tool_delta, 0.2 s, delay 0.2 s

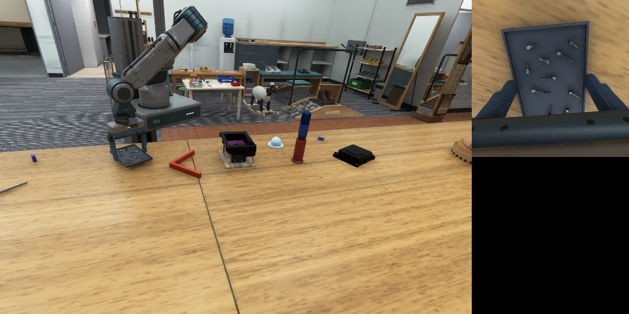R -361 428 794, 0 100 0, -71 0 -71, 96. Base. Camera 458, 3 47 88, 100 -6 0

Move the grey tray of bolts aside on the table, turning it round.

R491491503500500520490
